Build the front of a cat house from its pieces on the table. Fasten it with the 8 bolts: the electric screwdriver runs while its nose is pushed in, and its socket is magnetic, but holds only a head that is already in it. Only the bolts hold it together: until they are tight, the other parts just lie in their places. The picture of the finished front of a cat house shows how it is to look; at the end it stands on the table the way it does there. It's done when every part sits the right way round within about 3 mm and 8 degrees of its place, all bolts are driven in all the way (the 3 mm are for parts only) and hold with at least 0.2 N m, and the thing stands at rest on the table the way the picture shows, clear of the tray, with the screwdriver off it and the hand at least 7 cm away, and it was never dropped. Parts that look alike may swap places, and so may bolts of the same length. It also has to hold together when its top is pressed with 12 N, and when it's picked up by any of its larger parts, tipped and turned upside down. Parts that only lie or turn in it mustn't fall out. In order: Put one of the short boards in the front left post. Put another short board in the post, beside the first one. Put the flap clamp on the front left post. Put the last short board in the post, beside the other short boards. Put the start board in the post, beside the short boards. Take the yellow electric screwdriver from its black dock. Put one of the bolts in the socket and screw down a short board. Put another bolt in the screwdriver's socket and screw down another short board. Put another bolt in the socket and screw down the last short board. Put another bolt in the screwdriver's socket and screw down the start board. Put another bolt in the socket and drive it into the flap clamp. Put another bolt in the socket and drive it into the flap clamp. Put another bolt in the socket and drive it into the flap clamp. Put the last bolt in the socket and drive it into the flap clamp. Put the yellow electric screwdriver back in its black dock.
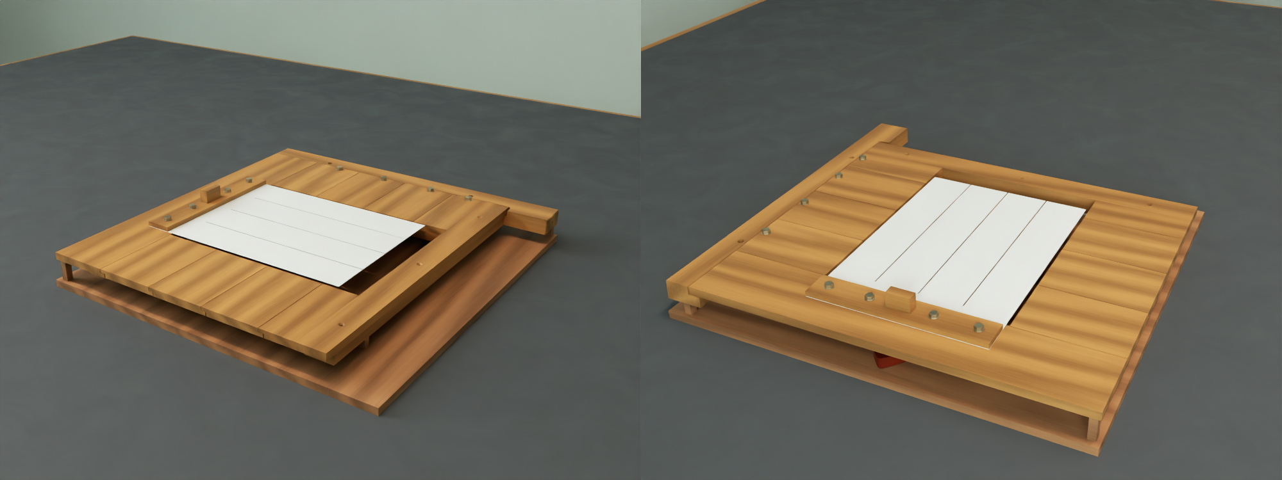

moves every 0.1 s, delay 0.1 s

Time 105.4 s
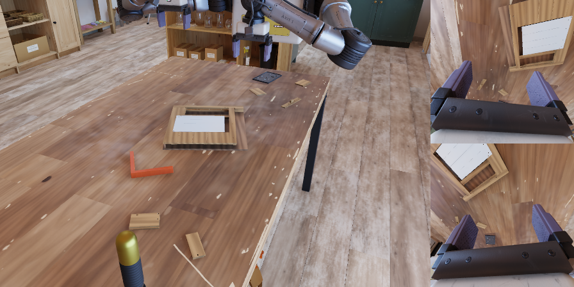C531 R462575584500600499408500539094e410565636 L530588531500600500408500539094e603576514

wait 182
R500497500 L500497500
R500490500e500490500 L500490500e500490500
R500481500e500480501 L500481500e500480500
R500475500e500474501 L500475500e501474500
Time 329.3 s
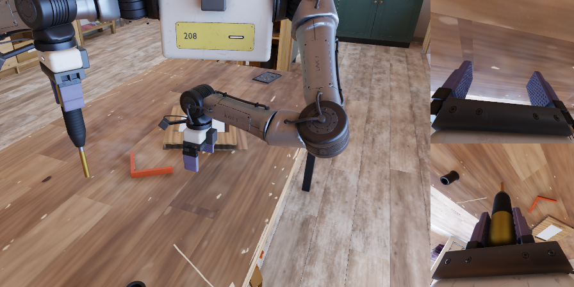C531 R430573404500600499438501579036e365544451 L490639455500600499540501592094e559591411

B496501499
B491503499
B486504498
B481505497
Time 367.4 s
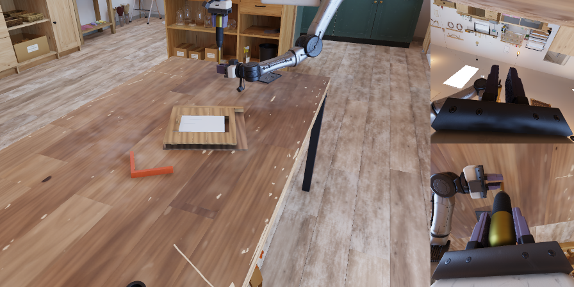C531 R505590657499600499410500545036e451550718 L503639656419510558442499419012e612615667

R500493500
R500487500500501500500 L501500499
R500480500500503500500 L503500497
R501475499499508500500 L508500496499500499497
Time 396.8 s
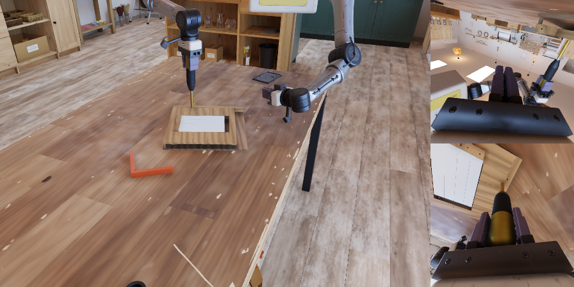C531 R476614582499600499444500583036e429554648 L550640582438515577422500437002e634610603

hold
R500504501
hold
R500504500
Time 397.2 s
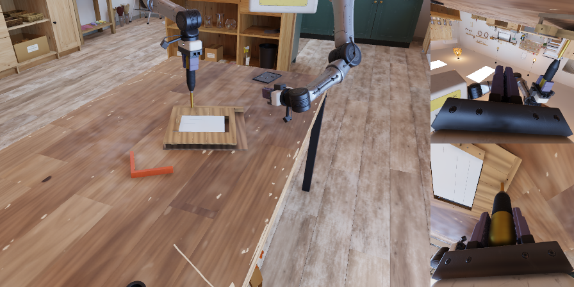C531 R476614582500600499444500583036e429554648 L550640582438515577422500437002e634609603

hold
R501504500
hold
R501504501
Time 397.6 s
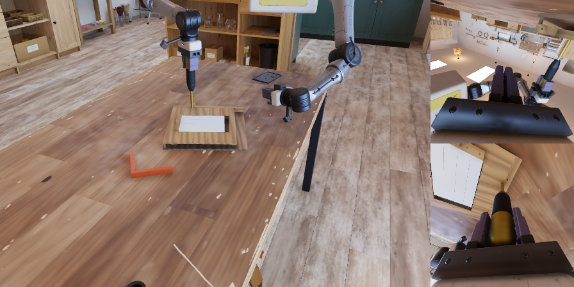C531 R476614582499600499444500583036e429554648 L550640582438515577422500437002e634609603

R500505501
hold
R501505501
hold
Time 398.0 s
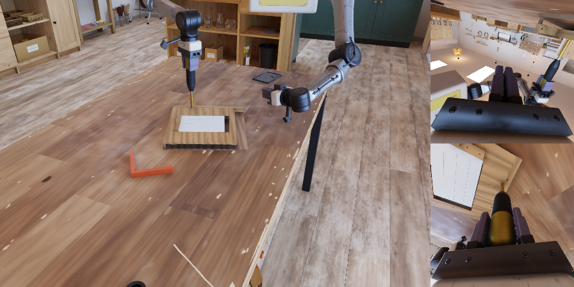C531 R476614582500600499444500583036e429554648 L550639582438515577422500437002e634609603

hold
hold
hold
R501504500
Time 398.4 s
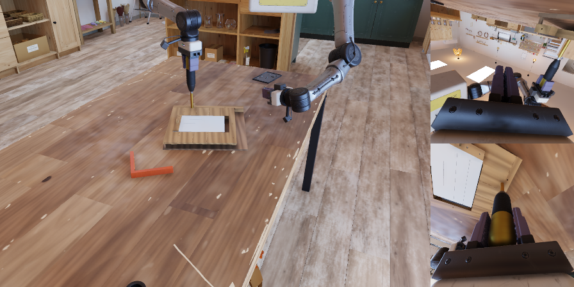C531 R476615582499600499444500583036e429554648 L550640582438515577422500437002e634609603

hold
hold
hold
hold
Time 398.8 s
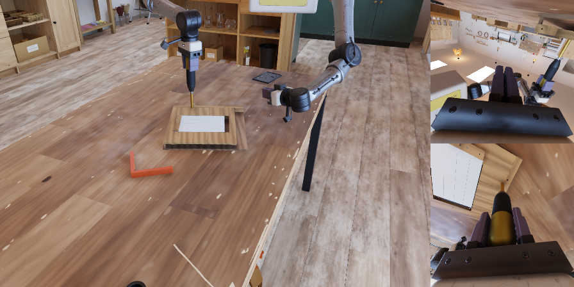C531 R476615582499600499443500582036e429554648 L550639582438515577422500437002e634609603

hold
hold
hold
hold
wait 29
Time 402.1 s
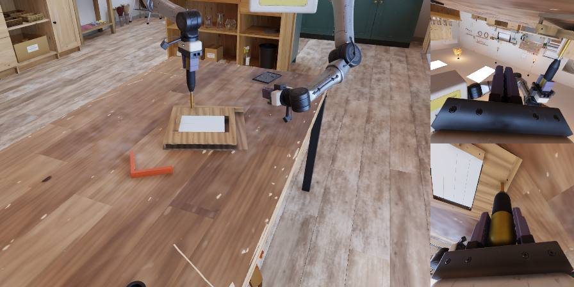C531 R476615582499600499444500583036e429554648 L550639582438515577422500437002e634609603

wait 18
R501503500
R501500500
R501496500
R501491501
R503485501
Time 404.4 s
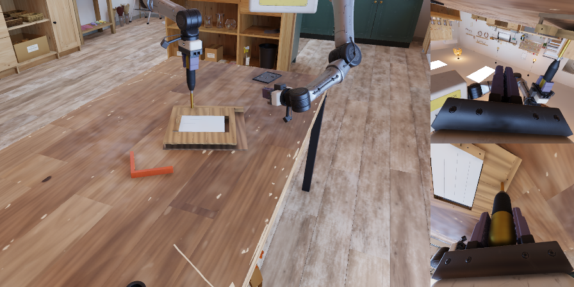C531 R476613582499600499444500583036e429554648 L550640582438515577422500437002e634610603

R506476500
R514474499
R526474498e504495484
R537476500
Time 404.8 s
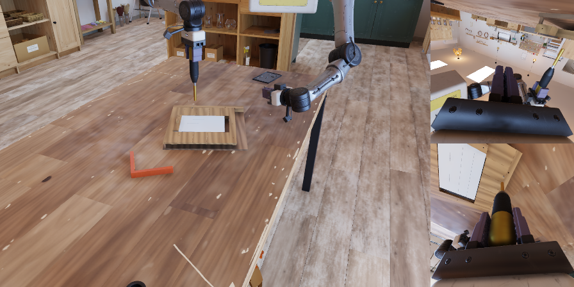C531 R483603582500600499444501583036e430551645 L550640582438515577422500437002e634610603

R542478501
R544479501
R544480499
R545480498
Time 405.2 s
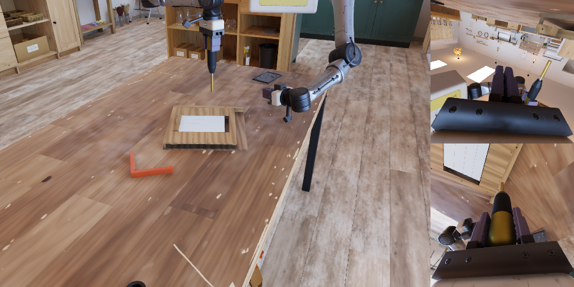C531 R502593583499600499444500583036e436552631 L550639582438515577422500437002e634610603

R545479499
R546478499e526495460
R545478498
R543478497
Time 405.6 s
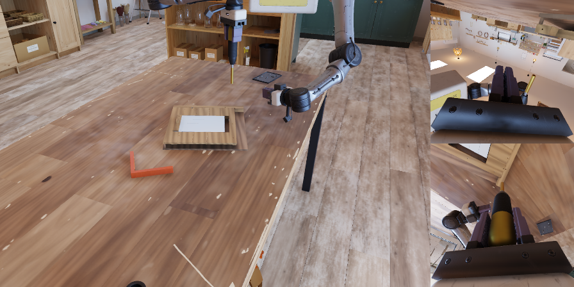C531 R522584583499600499444500583036e447551614 L550640582438515577422500437002e634610603

R543479497e531485464
R544480498e533477466 Le500498499
R544480500
R541485500
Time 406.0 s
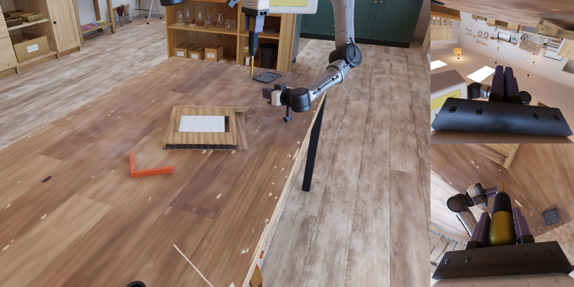C531 R541575582500600499444500583036e463544599 L550639582438515577422500437002e634609602

R534494500e529491479
R523505500e518489488 Le500500500
R510516501e507496496
R502519500
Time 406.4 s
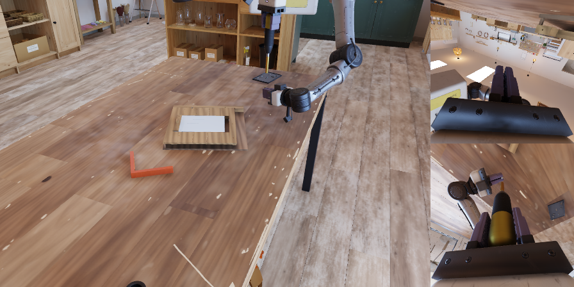C531 R552577583500600499444500583036e471540593 L550639582438515577422499437002e635609602

R499516499
R499507499
R499502499
hold
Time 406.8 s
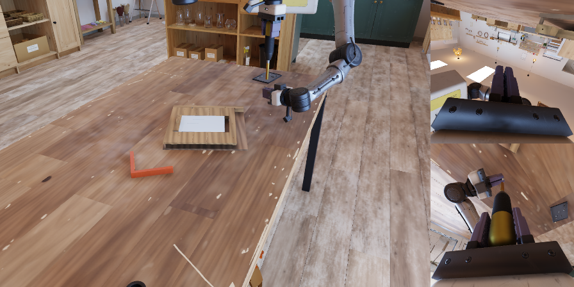C531 R552582582500600499444500583036e471543593 L550640582438515577422500437002e635610602

hold
hold
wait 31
R500501500
R499505499
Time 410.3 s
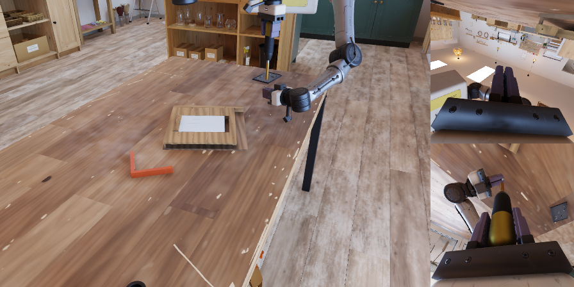C531 R552583582500600499444500583036e471544594 L550640582438515577422500437002e635610602

R498509499
R497511500
R498511501
R500509501
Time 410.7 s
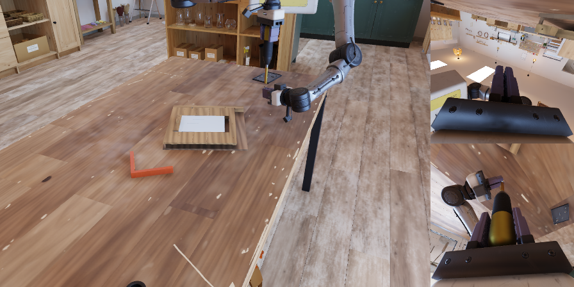C531 R551588582500600499444500583036e470547594 L550640582438515577422500437002e635610602

R500506500 L500499500
R500504500
R500503499
R501502499
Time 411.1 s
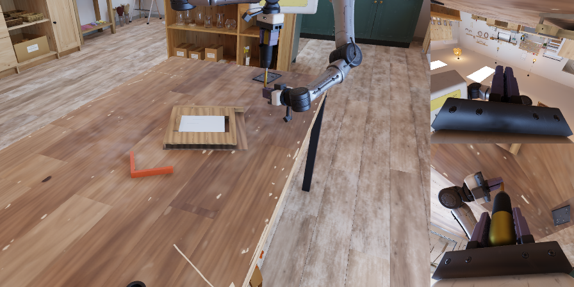C531 R551590582500600499444500583036e470548595 L550640582438515577422500437002e635610602

R501502500
R500502500
R499502500500511500500
R499502500500532500500
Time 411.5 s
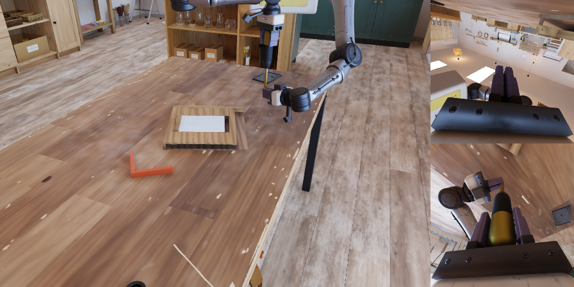C531 R551591582500600499449500586036e470549595 L550640582438516577422500437002e635610603

R499501500500546500500
R499501500500550500500
R499501499500548500500
R500501499500542501500
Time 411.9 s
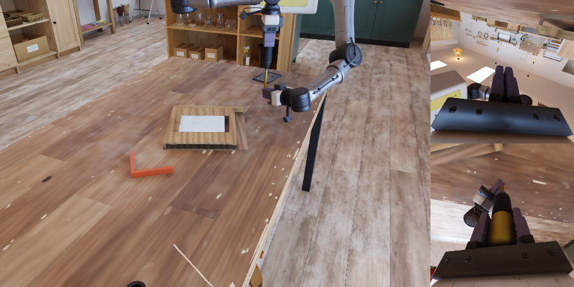C531 R551591582500600500518500598036e470551595 L550640582438516577422500437002e635610602

R500501499500521501500
R500501500500491500500
R500501500500468500500e499494500
R500502500500455500500
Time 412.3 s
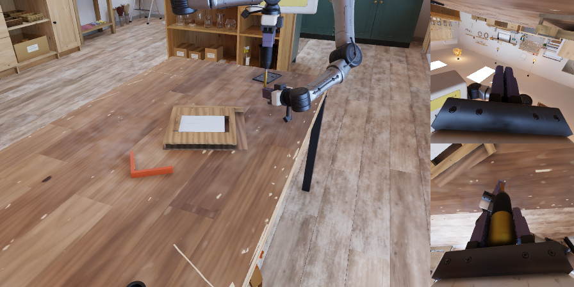C531 R551591582499600501513499599036e470551595 L550640582438516577422500437002e635609603

R499501500500450500500
R499501500499450500500
R499500500499450500500
R500499499500450500500
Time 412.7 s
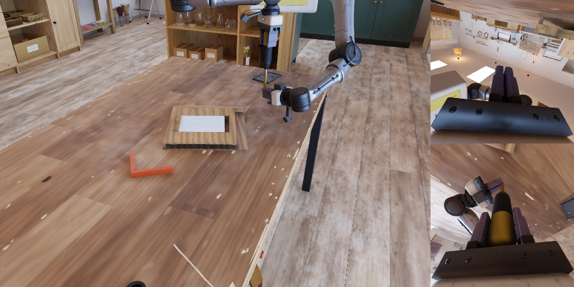C531 R551591583500600500441500581036e470549595 L550639582438515577422500437002e634609603

R500500499499452500500
R500500499499456500500
R500500499499467500500
R500500499499485500500
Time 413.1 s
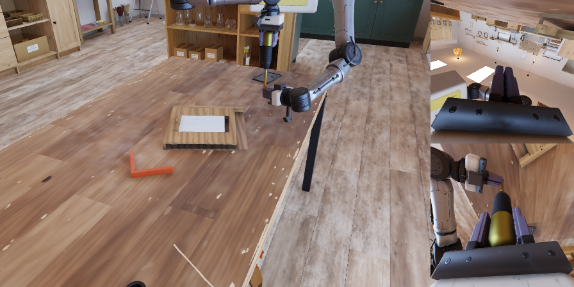C531 R550591582500600499405500530036e470547595 L550640582438515577422500437002e634609603

hold
R500499499499500500500
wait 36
L500500500500500500514
R500499500 L500500500500501500510
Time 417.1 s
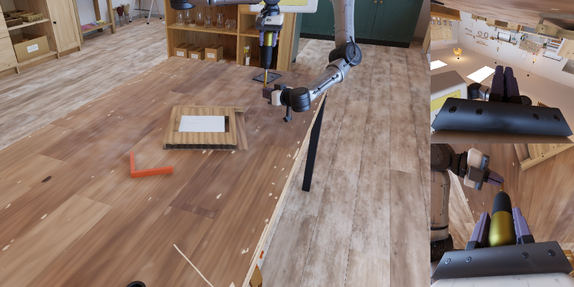C531 R550591582500600500404500527036e470547595 L550639582438515577422500437002e634609603

R500498500 L500500499
hold
R500498500
hold
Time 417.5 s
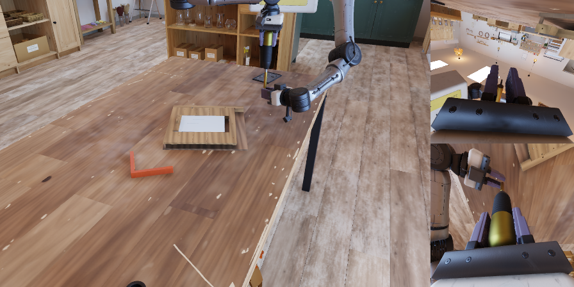C531 R550591582500600499404501527036e470547595 L550639582439515578421500438012e634609602

R500497500
R500494499
R500489499 L501500499
R497483500 L504499495
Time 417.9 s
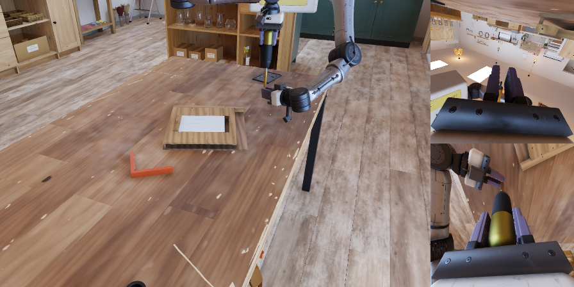C531 R550589582500600499404501527036e470546595 L550639582439515578421500438012e634609602

R492481501500501500500 L508498491
R481488500500503500500 L509498489
R470498500500505500500 L507498490
R460507500500507500500e466500526 L503498494
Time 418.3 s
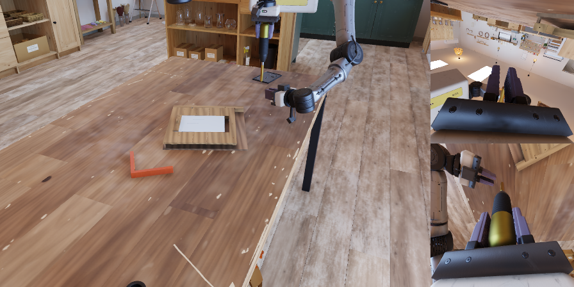C531 R543584582500600499405501531036e462543599 L554639578439515578422500438012e635607600

R455511500500508500500
R452512500500509500500 L500500500
R451513501500509500500
R451512502500508501500
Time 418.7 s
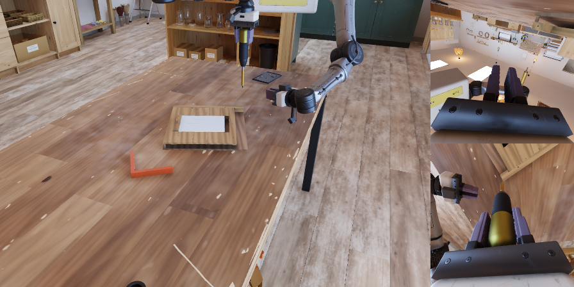C531 R522590582501600498410501543036e446545614 L554638577439515578422500438012e635607600

R453510501500508501500
R454510499500508500500
R455512498500508500500
R455513499500508500500
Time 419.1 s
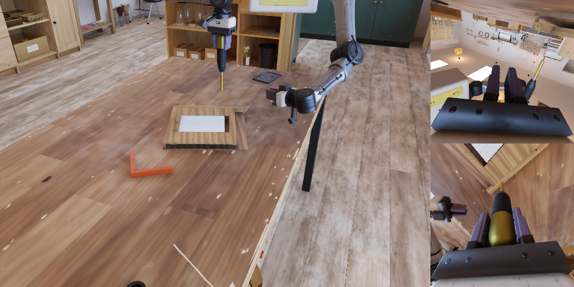C531 R501595582500600498416501554036e435546631 L554638577439515578422500438012e635607600

R459514502500507501500
R470515502500505501500
R483517500500504500500e496500510
R493514499
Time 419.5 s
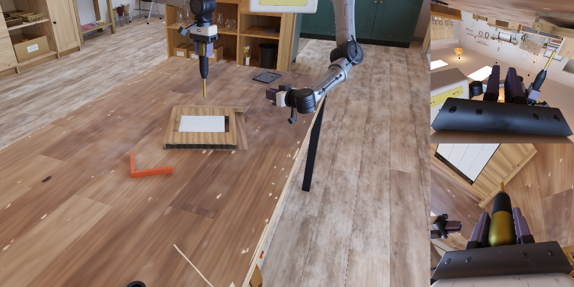C531 R488603582500600498421501561036e431546640 L554639577439515578421500438012e635607600

R499509499
R501504500
hold
hold
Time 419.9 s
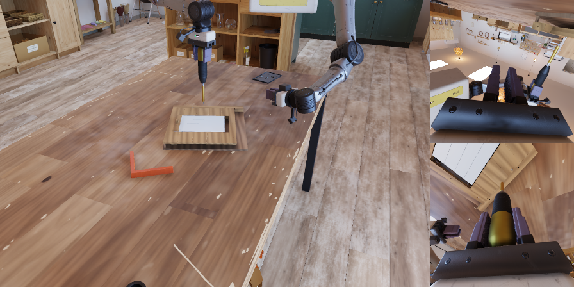C531 R488606582500600498421501561036e431547640 L554638577439515578421500438012e635607600

hold
hold
hold
hold
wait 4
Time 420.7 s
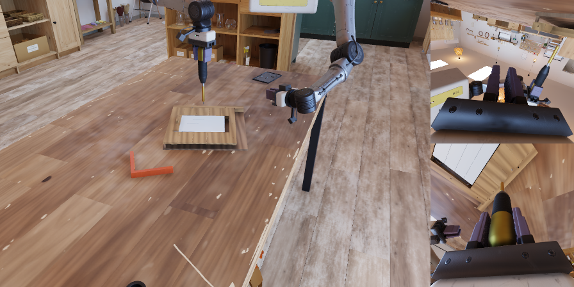C531 R488606582500600498421501561036e431547640 L554638577439515578421500438012e635607600

hold
hold
hold
hold
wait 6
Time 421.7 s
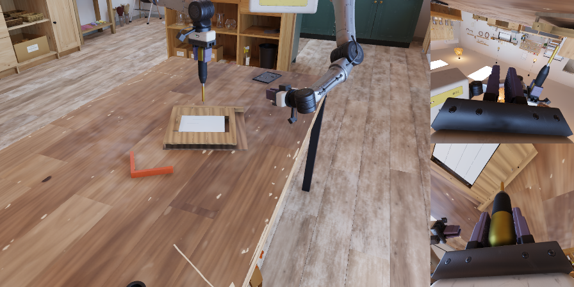C531 R488606582500600498421501561036e431547640 L554638577439515578421500438012e635607600

hold
hold
hold
hold
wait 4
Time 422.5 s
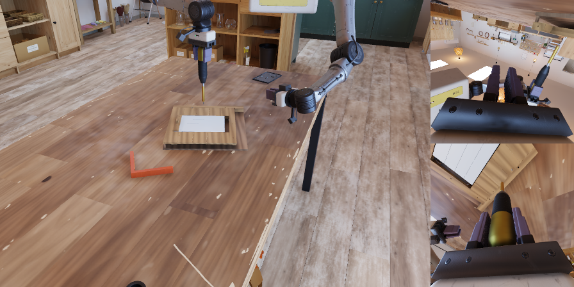C531 R488606582500600498421501561036e431547640 L554638577439515578421500438012e635607600

hold
hold
hold
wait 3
R500501500
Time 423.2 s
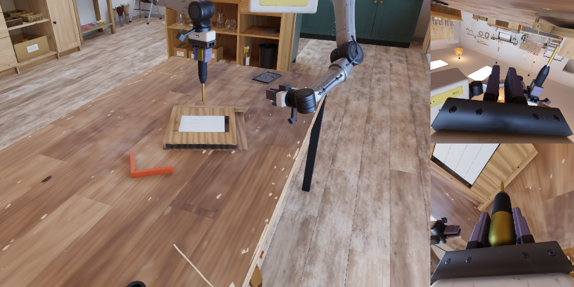C531 R488606582500600498421501561036e431547640 L554638577439515578421500438012e635607600

R500505500
R501508500
R502508501
R501506501
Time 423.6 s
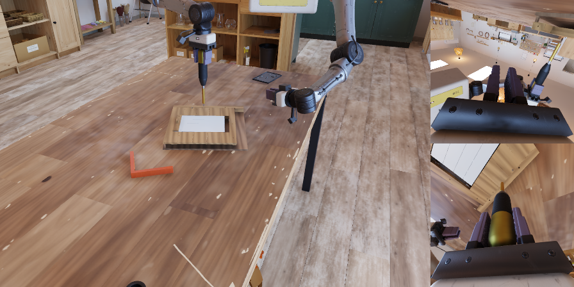C531 R488609582500600498421501562036e431548640 L554638577439515578421500438012e635607600

R500503500
R501501501
R503500502
R500500501
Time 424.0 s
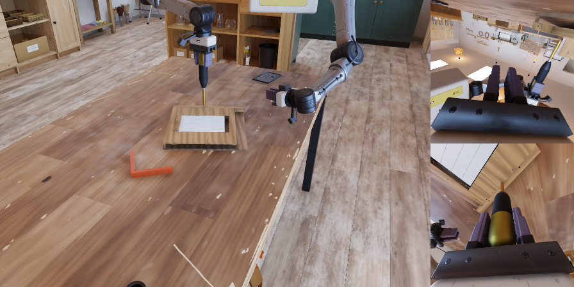C531 R489611583499600498421501562036e431549640 L554638577439515578421500438012e635607600

R496500498
R498500496
R503499495
R504498500
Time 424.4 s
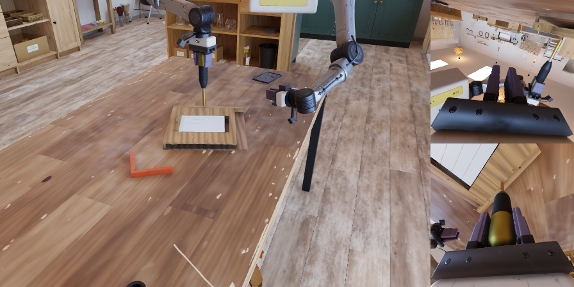C531 R489611582500600499421501562036e432549639 L554638577439515578421500438012e635607600

R501498505
R497498504
R495499499
R498499496
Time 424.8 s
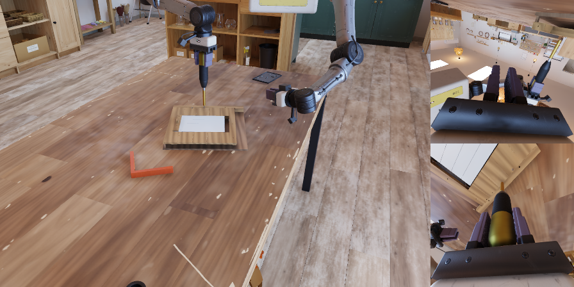C531 R488611582500600498421501561036e431549640 L554638577439515578421500438012e635607600

R503499497
R503499501
R500499505
R498499502
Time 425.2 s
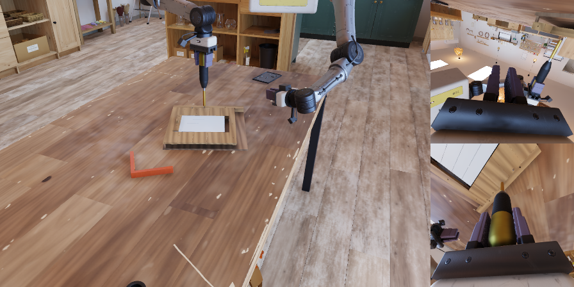C531 R489611583500600498421501561036e431549640 L554638577439515578421500438012e635607600

R497499497
R500499495501500500500
R504499497
R502499500
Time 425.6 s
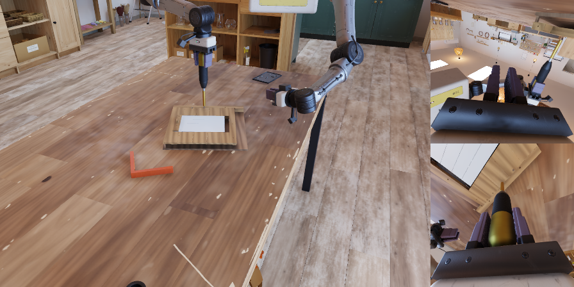C531 R489611582500600499421500562036e432550639 L554638577439515578421500438012e635607600

R498499502
hold
hold
hold
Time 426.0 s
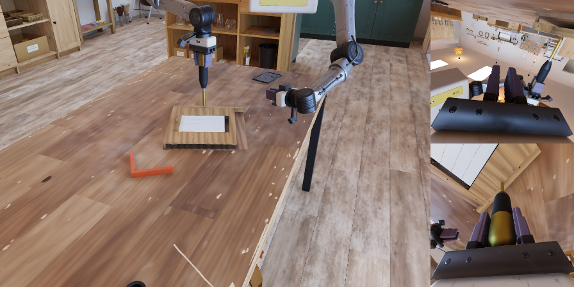C531 R488611582500600498421501561036e432549640 L554638577439515578421500438012e635607600

hold
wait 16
L500500501499500500497
R500500500 L500501506496503498500
R500501500 L500501512491507494509
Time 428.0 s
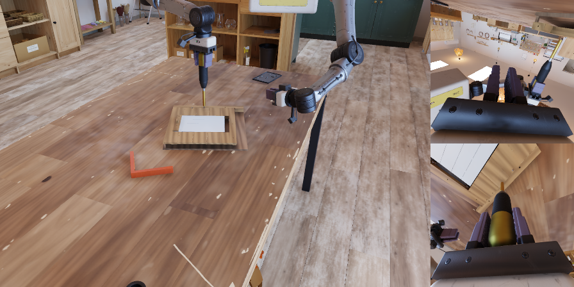C531 R488611582500600498421501561036e432550639 L554639579440518578420499440009e636607600

R500502500 L500501521484514491497
R499504500 L502502528478519488500
R499504500 L502502532474521487500
R500504500 L502502533471523489497
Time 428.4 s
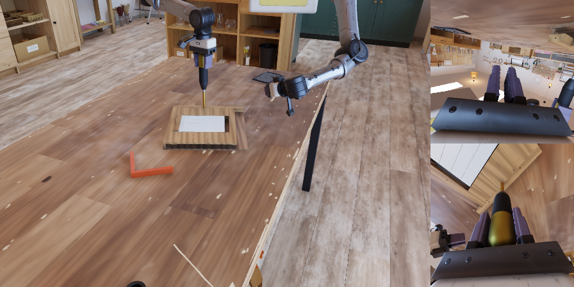C531 R488613582500600498421501561036e432550640 L554640590467551579407499462003e639604597

R501505500 L502502533469524492500
R501505500 L502502532469523494500
L502501531469523497500
R500504501 L500499531469523500500
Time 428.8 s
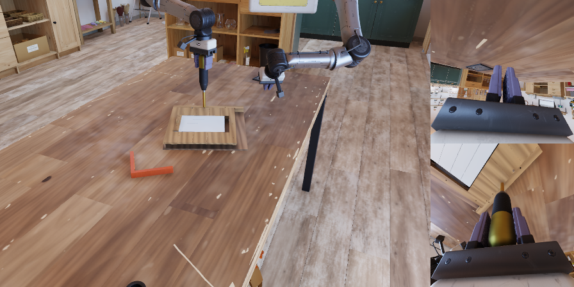C531 R488613582500600499421501561036e432551639 L555641605498586552400499498007e638600592

L499498530469523503500
L499497530469523505500e487491492
L500497528471522507500
R501504500 L499497525475520509500
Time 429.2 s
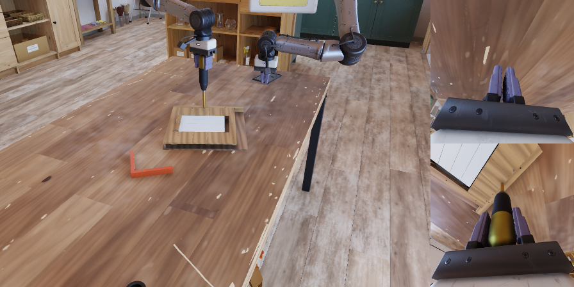C531 R488613582500600498421501561036e432551639 L554640618502600506406499533007e632596589

R501504501 L498498519481515508500
R501505501 L498498512488510506500
L498499506494505503500
hold
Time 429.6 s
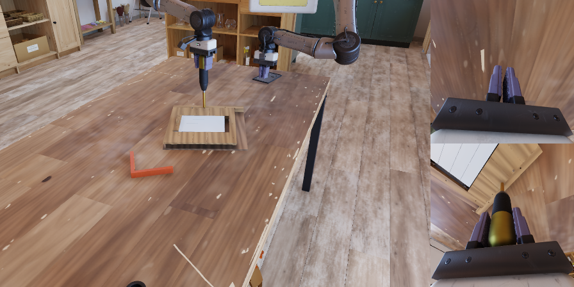C531 R488614582499600498421501561036e432551639 L553639624492599486413500549007e629596589

hold
R501505500
R500505500 L501500500
hold
